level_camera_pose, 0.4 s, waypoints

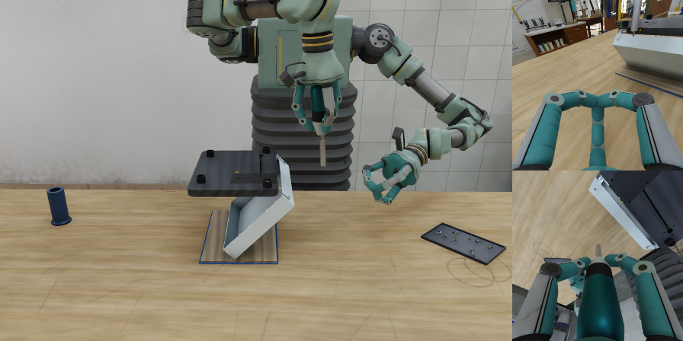R 134 239 859, 11 99 6, -19 -4 98, 23, tips 0 -19 146, 21 8 146, -13 12 146. L 257 399 871, -71 24 -66, -69 -39 61, 0, tips 0 7 132, 6 -3 132, -6 -3 132. Base. Camera 515, 0 37 93, 100 1 0
R533560465511599506481496598023t500500500i500500500m500500500 L564600468429524434431461561000t500500500i500500500m500500500 B500500500

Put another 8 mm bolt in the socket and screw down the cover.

R518557464509600504503496600009t502526485i468481477m529481476 L580603464438553442424477561000t500502499i501499499m499499499
